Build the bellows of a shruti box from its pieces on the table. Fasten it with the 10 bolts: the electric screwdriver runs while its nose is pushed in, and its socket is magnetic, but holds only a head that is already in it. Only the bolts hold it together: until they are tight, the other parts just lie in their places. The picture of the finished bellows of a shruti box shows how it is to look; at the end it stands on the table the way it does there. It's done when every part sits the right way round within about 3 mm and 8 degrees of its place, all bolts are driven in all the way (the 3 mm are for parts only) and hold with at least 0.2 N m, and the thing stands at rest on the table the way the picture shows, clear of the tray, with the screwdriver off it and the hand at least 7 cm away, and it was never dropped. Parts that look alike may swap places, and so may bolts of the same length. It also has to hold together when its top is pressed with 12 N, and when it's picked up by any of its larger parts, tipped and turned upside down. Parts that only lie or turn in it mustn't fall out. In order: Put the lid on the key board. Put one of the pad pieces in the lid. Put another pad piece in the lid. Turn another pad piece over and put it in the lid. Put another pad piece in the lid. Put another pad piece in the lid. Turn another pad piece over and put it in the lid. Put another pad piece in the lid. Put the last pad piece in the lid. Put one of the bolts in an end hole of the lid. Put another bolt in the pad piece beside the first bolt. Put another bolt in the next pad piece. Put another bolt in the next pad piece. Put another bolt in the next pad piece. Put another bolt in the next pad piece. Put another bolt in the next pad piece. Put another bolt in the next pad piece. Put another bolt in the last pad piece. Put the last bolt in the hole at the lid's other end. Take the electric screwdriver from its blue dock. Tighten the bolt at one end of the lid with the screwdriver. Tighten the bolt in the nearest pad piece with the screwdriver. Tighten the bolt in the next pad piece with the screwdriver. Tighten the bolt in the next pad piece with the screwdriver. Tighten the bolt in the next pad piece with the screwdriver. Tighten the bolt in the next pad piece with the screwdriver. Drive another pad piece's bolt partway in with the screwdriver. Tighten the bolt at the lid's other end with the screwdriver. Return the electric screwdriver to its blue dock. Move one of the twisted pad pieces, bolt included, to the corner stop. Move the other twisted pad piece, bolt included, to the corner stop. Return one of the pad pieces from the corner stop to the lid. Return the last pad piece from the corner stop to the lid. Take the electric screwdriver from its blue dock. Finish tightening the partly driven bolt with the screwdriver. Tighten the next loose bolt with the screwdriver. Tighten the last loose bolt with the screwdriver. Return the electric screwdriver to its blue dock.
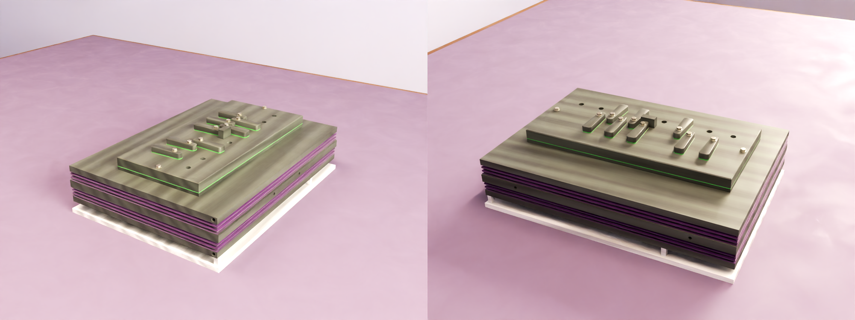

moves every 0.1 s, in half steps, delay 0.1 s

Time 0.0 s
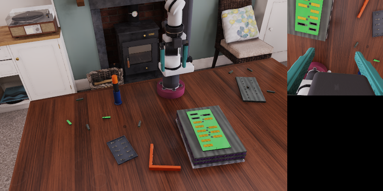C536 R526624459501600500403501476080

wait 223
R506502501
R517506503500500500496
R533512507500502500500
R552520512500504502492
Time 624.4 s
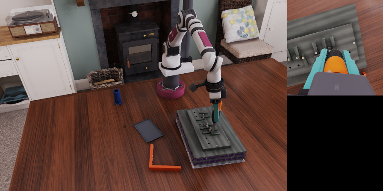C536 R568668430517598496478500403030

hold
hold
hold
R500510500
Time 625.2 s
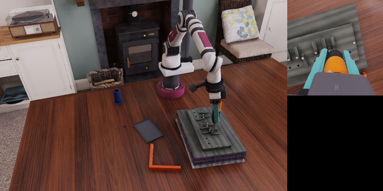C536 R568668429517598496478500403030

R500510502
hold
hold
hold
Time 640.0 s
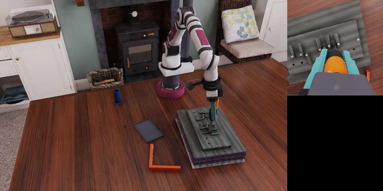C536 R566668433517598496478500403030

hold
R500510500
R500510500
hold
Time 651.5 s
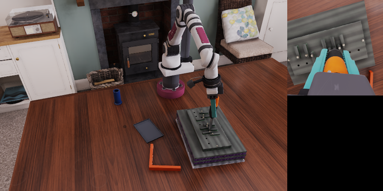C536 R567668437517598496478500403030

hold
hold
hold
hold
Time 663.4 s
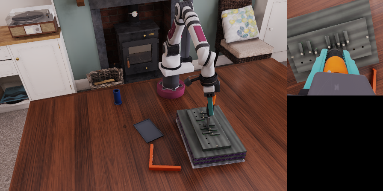C536 R565668440517598496478500403030

hold
hold
R500510500
hold
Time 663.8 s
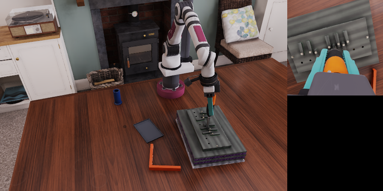C536 R565668440517598496478500403030

hold
R500510500
hold
R500510500
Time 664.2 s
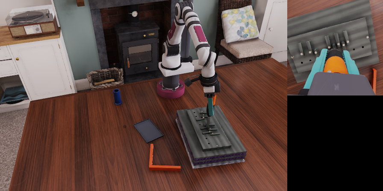C536 R565668440517598496478500403030

R500512500
hold
hold
hold
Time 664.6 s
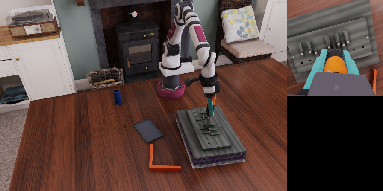C536 R565668440517598496478500403030

hold
R500512502
hold
hold
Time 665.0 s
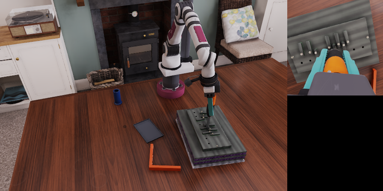C536 R565668440517598496478500403030

hold
R500510500
hold
hold
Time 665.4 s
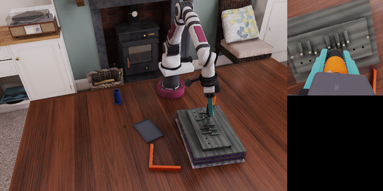C536 R565668440517598496478500402030

hold
hold
hold
R500508500
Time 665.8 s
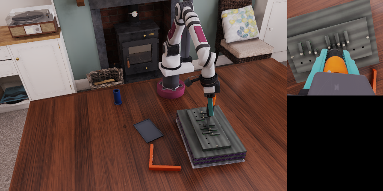C536 R565668440517598496478500402030

R500504500
R500500500
R500498500
R500498500
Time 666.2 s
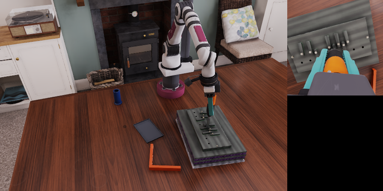C536 R565668440517598496478500403030

R500498500
hold
hold
hold
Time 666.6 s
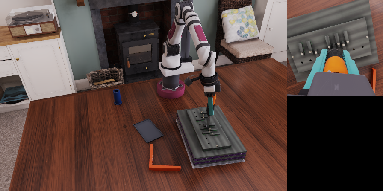C536 R565667440517598496478500403030

hold
hold
hold
hold
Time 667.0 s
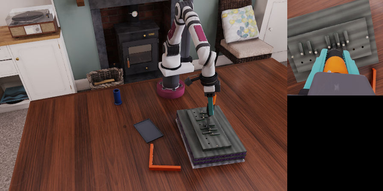C536 R565667440517598496478500403030

hold
hold
hold
hold
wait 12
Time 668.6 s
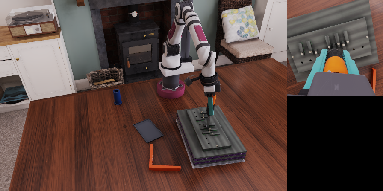C536 R565667440517598496478500403030

hold
hold
hold
hold
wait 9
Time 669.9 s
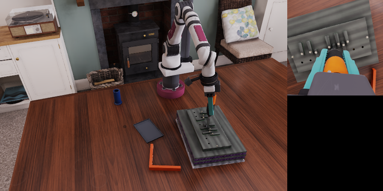C536 R565667440517598496478500403030

hold
hold
hold
hold
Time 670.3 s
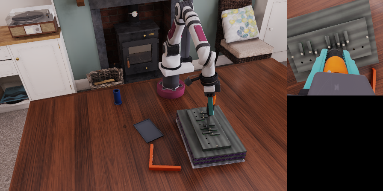C536 R565667440517598496478500403030

hold
hold
hold
hold
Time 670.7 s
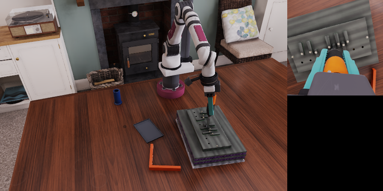C536 R565667440517598496478500403030

hold
hold
hold
hold
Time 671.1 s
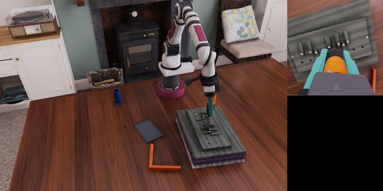C536 R565667440517598496478500403030

hold
hold
hold
hold
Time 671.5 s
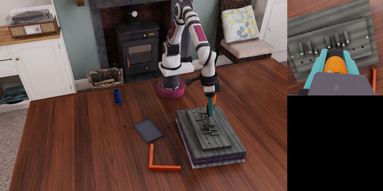C536 R565667440517598496478500403030

hold
hold
hold
hold
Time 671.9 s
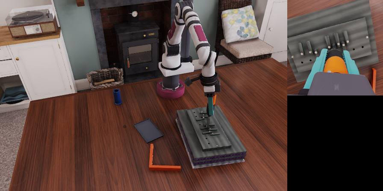C536 R565667440517598496478500403030

hold
R500494500
R500486500
R501480504
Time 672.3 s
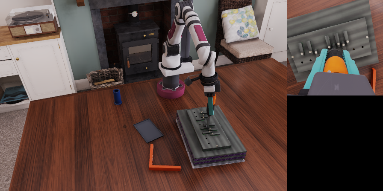C536 R565666440517598496478500403030

R504480512
R505486517
R503494520
R502502514
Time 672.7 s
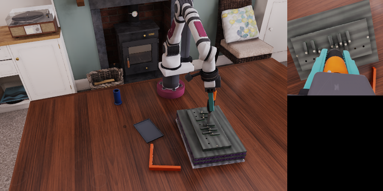C536 R566664443517598496478500403030

R503506504
R502506500
R502506500
R500504500
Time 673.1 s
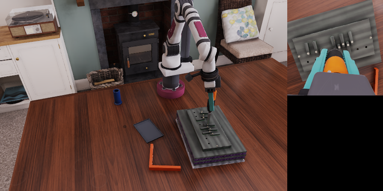C536 R566665444517598496478500403030

R500504500
R500506500
R500508502
R500508502
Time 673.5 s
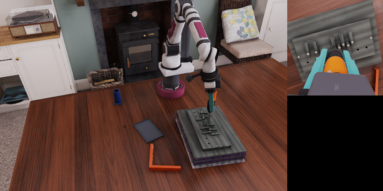C536 R566666444517598496478500403030

R500508500
hold
hold
hold
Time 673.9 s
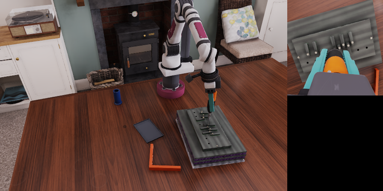C536 R567666444517598497478501402030

R500502500
R500498500
R500498502
R500498502
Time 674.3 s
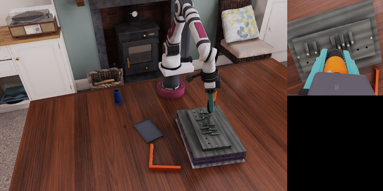C536 R567666444517598496478500403030

hold
R500498500
hold
hold
hold
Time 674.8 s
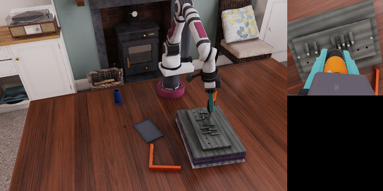C536 R567666444517598496478500403030

hold
hold
hold
R500500500
R500504498
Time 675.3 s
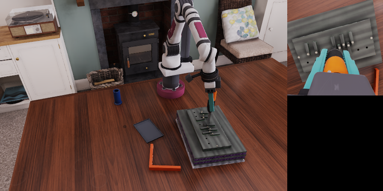C536 R567666444517598496478500403030

R500508498
R500510500
R500512500
R500512500
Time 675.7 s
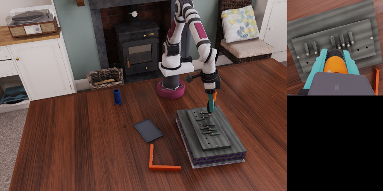C536 R566667444517599496478500403030

R498510500
hold
R500510500
hold
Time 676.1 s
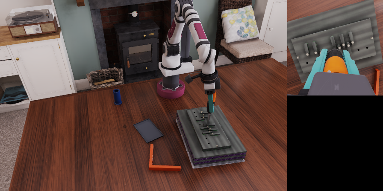C536 R566667444517598496478500403030

hold
R500510502
hold
hold
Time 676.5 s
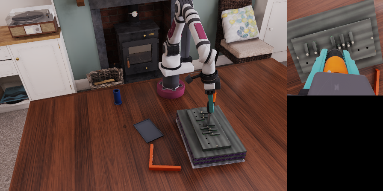C536 R566667444517598496478500403030

hold
hold
R498510500
hold
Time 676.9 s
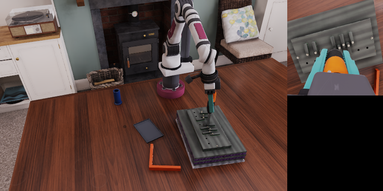C536 R566667444517598496478500402030

R500510500
hold
R500512500
R500510500
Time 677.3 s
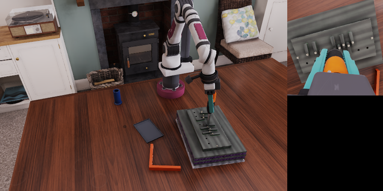C536 R566667444517598496478500403030

hold
hold
hold
R500510502
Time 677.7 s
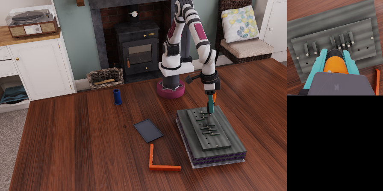C536 R566668444517598496478500403030

hold
hold
hold
R500510500
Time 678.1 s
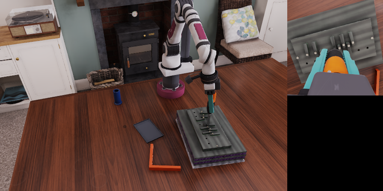C536 R566668444517598496478500403030

hold
R500510500
hold
R500510500
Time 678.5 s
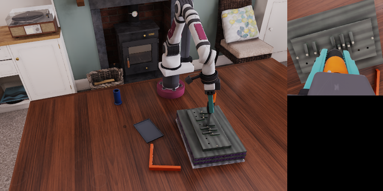C536 R566668444517598496478500403030

hold
hold
R500510500
hold
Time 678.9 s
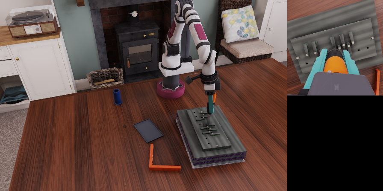C536 R566668444517598496478500403030

hold
R500510500
hold
hold
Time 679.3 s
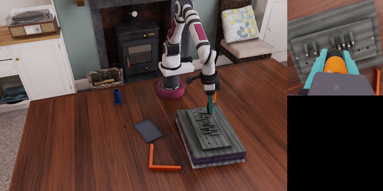C536 R566668444517598496478500403030

R498510500
hold
hold
R500512500
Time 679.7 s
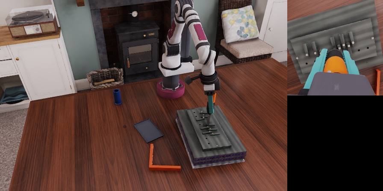C536 R566668444518598496478500403030

hold
hold
R502510500
hold
